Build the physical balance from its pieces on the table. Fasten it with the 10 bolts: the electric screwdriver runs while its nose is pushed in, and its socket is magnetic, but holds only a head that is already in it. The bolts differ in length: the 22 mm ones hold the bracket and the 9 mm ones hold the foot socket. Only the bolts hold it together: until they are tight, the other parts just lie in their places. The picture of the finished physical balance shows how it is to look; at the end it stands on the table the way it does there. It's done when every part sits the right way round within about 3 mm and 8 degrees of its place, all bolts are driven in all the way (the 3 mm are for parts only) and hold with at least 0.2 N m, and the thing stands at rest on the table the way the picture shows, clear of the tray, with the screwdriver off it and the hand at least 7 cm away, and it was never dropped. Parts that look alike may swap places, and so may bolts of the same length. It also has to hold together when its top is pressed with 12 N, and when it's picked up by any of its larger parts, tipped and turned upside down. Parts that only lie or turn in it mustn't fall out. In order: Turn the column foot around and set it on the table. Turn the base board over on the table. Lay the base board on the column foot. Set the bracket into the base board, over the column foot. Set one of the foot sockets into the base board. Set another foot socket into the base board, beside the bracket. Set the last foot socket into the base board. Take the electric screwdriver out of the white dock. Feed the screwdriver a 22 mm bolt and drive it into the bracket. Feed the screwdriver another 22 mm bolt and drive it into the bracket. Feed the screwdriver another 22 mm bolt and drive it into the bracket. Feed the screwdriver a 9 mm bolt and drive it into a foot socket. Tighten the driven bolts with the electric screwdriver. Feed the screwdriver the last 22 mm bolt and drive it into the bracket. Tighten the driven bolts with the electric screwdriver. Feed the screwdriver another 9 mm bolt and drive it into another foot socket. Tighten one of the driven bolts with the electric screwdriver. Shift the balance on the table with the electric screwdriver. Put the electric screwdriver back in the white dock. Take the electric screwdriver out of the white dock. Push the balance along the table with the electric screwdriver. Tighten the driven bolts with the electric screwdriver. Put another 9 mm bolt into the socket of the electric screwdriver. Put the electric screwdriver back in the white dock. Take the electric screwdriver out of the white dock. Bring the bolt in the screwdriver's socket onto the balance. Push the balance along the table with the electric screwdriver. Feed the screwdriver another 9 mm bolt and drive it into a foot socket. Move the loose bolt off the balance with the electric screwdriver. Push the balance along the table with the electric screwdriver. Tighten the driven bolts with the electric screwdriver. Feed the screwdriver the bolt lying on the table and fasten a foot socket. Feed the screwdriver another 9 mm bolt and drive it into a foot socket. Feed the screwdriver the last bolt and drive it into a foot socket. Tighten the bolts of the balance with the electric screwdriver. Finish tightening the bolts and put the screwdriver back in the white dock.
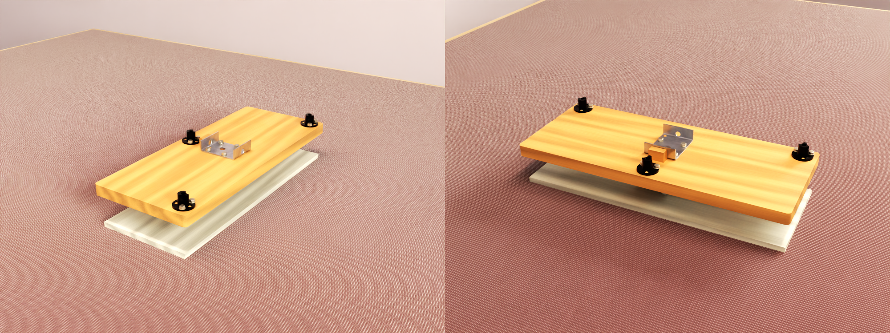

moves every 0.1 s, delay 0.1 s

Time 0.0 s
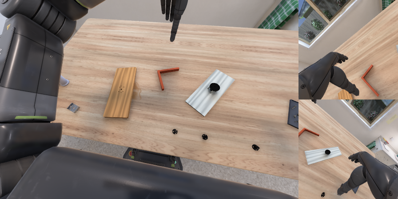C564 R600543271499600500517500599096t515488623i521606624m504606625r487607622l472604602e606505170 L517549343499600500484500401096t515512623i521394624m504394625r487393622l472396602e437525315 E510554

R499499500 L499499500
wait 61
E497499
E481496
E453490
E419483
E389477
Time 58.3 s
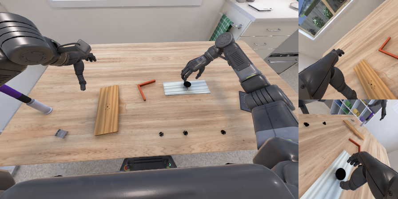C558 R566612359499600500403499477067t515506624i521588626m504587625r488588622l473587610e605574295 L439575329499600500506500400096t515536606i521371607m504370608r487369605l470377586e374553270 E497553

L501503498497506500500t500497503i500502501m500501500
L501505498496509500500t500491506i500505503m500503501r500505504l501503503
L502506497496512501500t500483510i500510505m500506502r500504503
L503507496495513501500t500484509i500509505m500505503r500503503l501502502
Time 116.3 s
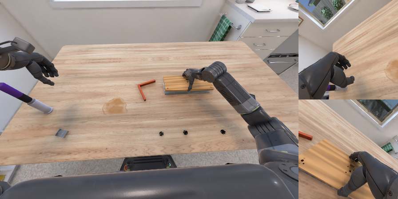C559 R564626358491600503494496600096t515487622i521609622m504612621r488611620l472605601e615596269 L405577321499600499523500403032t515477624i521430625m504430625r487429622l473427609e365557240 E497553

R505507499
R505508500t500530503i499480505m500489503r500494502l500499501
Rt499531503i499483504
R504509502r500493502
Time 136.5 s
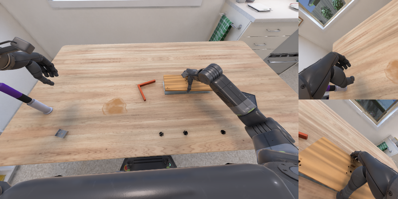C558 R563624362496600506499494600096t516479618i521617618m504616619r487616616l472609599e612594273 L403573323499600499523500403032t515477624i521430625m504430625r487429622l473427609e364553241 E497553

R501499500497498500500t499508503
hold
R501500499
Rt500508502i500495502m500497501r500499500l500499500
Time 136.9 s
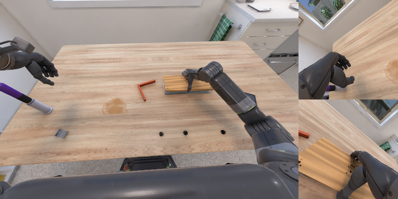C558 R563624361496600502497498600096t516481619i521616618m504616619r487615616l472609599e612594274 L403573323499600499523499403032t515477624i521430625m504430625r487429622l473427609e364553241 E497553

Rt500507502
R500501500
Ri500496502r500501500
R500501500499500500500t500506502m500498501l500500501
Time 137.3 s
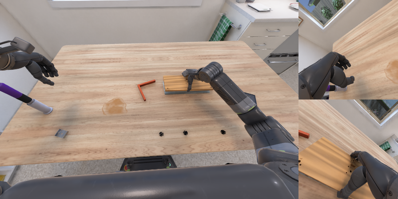C558 R563624361496600503497497600096t515483620i521614619m504614620r487615616l472608599e612594274 L403573323499600499523500403032t515477624i521430625m504430625r487429622l473427609e364553241 E497553

Rt500507502i500496502
Ri500495502m500497501l500499501
Rm500497501r500499500
hold
hold
Rt501507502
Rr500501500
hold
hold
Rr500499500
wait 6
Rt500504501i500498501m500499500
Rt499500500i500500501m500500501
Rt500499499i500501499m500501499r500501499l500501499
Rt499498499i500501499m500502499r500502498l500502498
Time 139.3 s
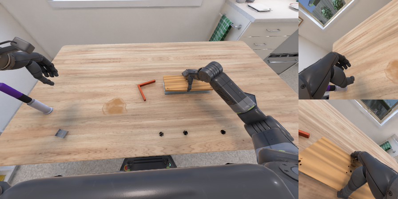C558 R563625361496600502497498600096t515483620i521616619m504615620r487616616l472607600e611594274 L403573323499600499523500403032t515477624i521430625m504430625r487429622l473427609e364553241 E497553

Rt501498499i500502498m500502498r500503498l500503498
Rt501497499i500503498m500503498r500504498l500503498
Rt499492496i500506496m500506496r500506496l500508493
Rt501492496i500504497r500504498l499509492
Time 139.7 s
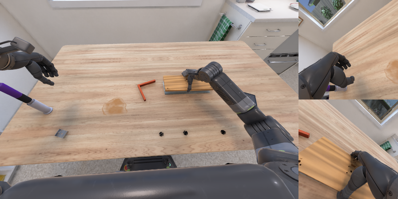C558 R563625361496600502497498600096t515480618i521618616m504618618r487620613l472611597e611594274 L403573323499600499523499403032t515477624i521430625m504430625r487429622l473427609e364553241 E497553

Rt499494497i500503498
Rt500497498r500501500
hold
Rt500499499
R501497499
R501493499
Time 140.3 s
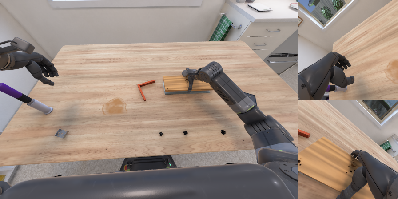C558 R563625361496600502497498600096t515471614i521622614m504622615r487623611l471620590e611594274 L403573323499600499523500403032t515477624i521430625m504430625r487429622l473427609e364553241 E497553

R501486500m500501500e503492503
R500478500
R501473499
R500472499
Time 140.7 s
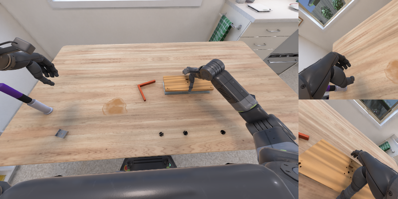C558 R563620362496600502497498600096t515471613i521622614m504623615r487623611l471620590e612592275 L403573323499600499523499403032t515477624i521430625m504430625r487429622l473427609e364553241 E497553

R500476499
R500481500
R501489500
hold
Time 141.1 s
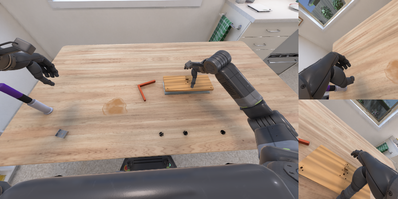C559 R564614358496600502498498600096t515471613i521622614m504623615r487623611l471620590e614592275 L405577321499600499523499403032t515477624i521430625m504430625r487429622l473427609e365557239 E497553

hold
hold
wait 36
B499499500
B496491500
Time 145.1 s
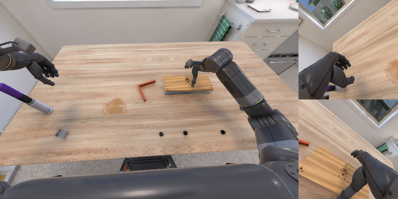C558 R563610362496600502497498600096t515471613i521622614m504623615r487623611l471620590e613589278 L403573323499600499523499403032t515477624i521430625m504430625r487429622l473427609e364553241 E497553

B490479500
B484465499
R506499497 B479455498
B477449499
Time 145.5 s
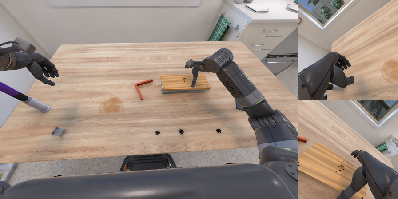C558 R570612359496600501497498600096t515471613i521622614m504623615r487623611l471620590e624591273 L410576320500600499523499403032t515477624i521430625m504430625r487429622l473427609e374556237 E497553

B477449499
B479453499
B482461499
B487473500
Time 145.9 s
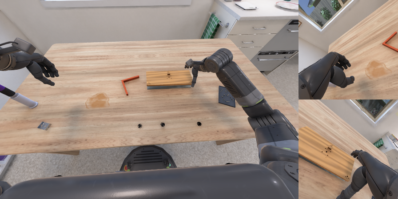C558 R564613360495600502495498600096t515471613i521622614m504623615r487623611l471620590e616591278 L405576319499600499525500403032t515477624i521430625m504430625r487429622l473427609e368556236 E497553

B494488500
hold
hold
hold
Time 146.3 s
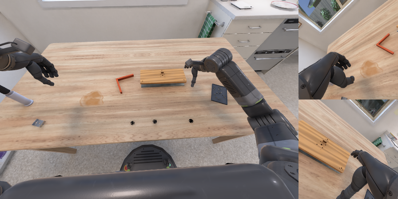C558 R558612362496600502495498600096t515471613i521622614m504623615r487623611l471620590e609591281 L400576321499600499525500403032t515477624i521430625m504430625r487429622l473427609e361556239 E497553

hold
hold
hold
hold
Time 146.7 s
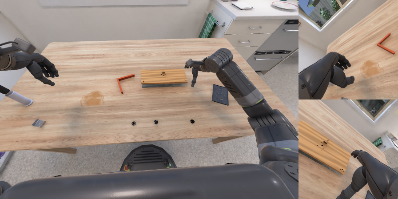C558 R562611362496600502497498600096t515471613i521622614m504623615r487623611l471620590e612590279 L403575323499600499523499403032t515477624i521430625m504430625r487429622l473427609e363555241 E497553

hold
hold
hold
hold
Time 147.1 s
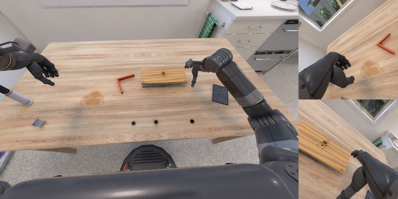C558 R562612362496600502497498600096t515471613i521622614m504623615r487623611l471620590e612590279 L403575323499600499523499403032t515477624i521430625m504430625r487429622l473427609e363555241 E497553

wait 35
Rt500501500i499499501m500496501r500499500
Rt500505504i497494505m500475503r500486505l500495505
Rt501510507i496488508m500437488r500444500l502472515
Rt502513508i496486508m502431465r502426475l506434506
Rt501511505i497489505m503454459r503440452l507428472
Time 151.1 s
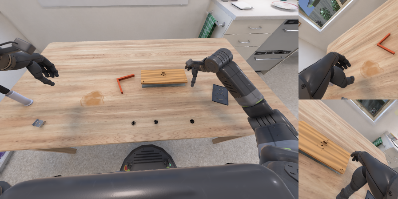C558 R562612362496600502497498600096t515476617i518617618m504590617r487600617l472610598e611590279 L403575323499600499523499403032t515477624i521430625m504430625r487429622l473427609e363555241 E497553

Rt499507503r503474458l506454458
Rl502487466
Rm500499496l501499489
Rr500500498
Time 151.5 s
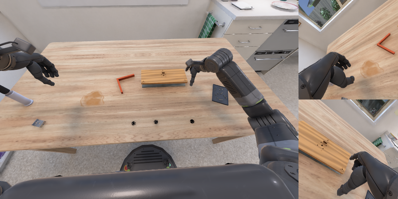C558 R562611362496600502497498600073t515487623i515606624m506544576r490540568l479538565e611590279 L403575323499600499523499403032t515477624i521430625m504430625r487429622l473427609e363555241 E497553

Rl501500498
hold
hold
Rl500500499
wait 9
Lt500502501i500497501m500499501
Lt500511502i501487503m500492502r500508496l500502500
Lt500523501i502477501m501480502r501523482l504518494
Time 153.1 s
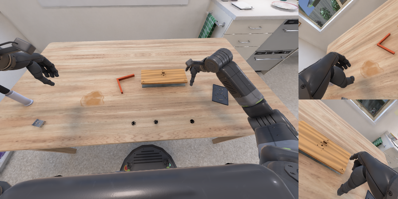C558 R562611362496600502497498600072t515487623i515606624m506544574r490540566l479538560e611590279 L403575323499600499523499403035t515478625i521427626m504429626r487429622l473428609e363555241 E497553

Lt500528499i502475499m502472501r502530461l507533476
Lt500524496i502479496m502474498r503520454l505529460
Lt500514497i501488497m502484498r501505470l502513461
Lr500500488l500501479
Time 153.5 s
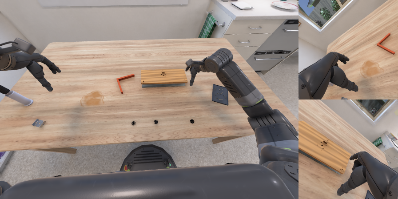C558 R562611362496600502497498600072t515487623i515606624m506544574r490540566l479538560e611590279 L403575323499600499523499403092t515507625i523399626m505401627r490461582l479460583e363555241 E497553

Ll500498493
Lr500500498l500499497
Lr500500498
Lr500500498
Lr500500498
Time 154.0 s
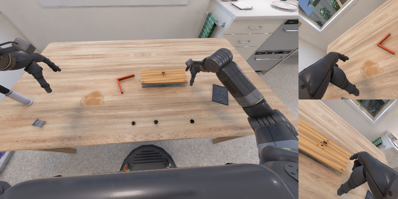C558 R562611362496600502497498600072t515487623i515606624m506544574r490540566l479538560e611590279 L403575323499600499523499403096t515513623i524396625m507394626r490460568l478461560e363555241 E497553

Lr500500498
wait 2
Rt500501501i500499501 Lt500499501m500501500
R501499498499498500500 L499500498500499500500
R500499495498495500500t500503501i500497501 L497502497500497500500t500498500i500501500m500502499
R500499490496490499500 L493506495500495500500t500498501m500502500
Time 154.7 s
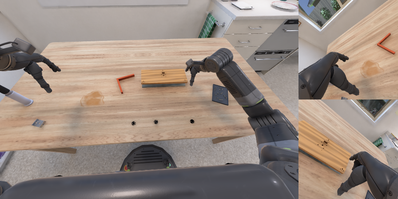C558 R562612361496600501495499600070t515488623i515603624m506544574r490540566l479538560e612590279 L402575323499600499524499403096t515511623i524396625m507395626r490460567l478461560e363555241 E497553

R500500486494486498500t500505501i500498500 L489510493500493500500t500495501i500501500
R500501482491481498500t500504501i500498500r500500499l500501499 L484514490500490500500t500495501
R499501479489476497500t500509502i500493502m500500498r500501498l500501498 L481518489500487500500t500491502i500497499m500503500r500499499l501500499
R499501475489474496500t500519503i500484502m500500497r500500497l501500497 L479521488500485500500t500482502i500502500m500509500r500500497l501500497
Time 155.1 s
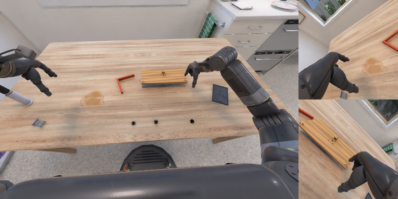C558 R561612354501599488469511594059t515495625i515595627m506544574r490540565l479539559e614587278 L396581319499600499538499407090t515505625i523402627m506397626r490460566l479461560e362550233 E497553

R498502473490473495500t500524502i500480501m500500497r500500497l501500497 L478522488500485500500t500477502i500505501m500511500
R498502472492472496500t501526500i501477500m500500497r500500497 L477522487500485500500t501474499i500509501m500513500r500500497l501500497
R498503471494471497500t501519498i501483498m500500497r500500497l501500497 L477522486500485501500t501478497i500509500m500512500r500500497l501500497
R499505470497470499500t499494497i499506497m500500502r500500502l500500502 L477522486500485501500t501483496i500508499m500511499r500500497
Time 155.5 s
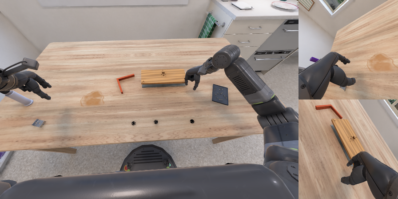C558 R561613343513597480437524574016t516525626i516569628m506544569r490540562l479539556e616584277 L387591315499600499556499417045t516475625i523417629m506413626r490460562l479461556e362543225 E497553

R499506469500470501500t499500499i499503499m500500502r500500502l500500502 L478521487500485500500t499515500i501501497m500503500r500499503l500500502
R499506469503471504500t499501499i499499499m500500502r500500502 L478521487500484500500t499520501i501498496
R499507469503471506500t500500499i500500499m500500503r500500502l500500502 L477520486500484500500t499514500i501481497m500502500r500499504l500500504
R500507470503471507500t500491499i500508499m500500502 L477521486500485500500i501488499r500500502
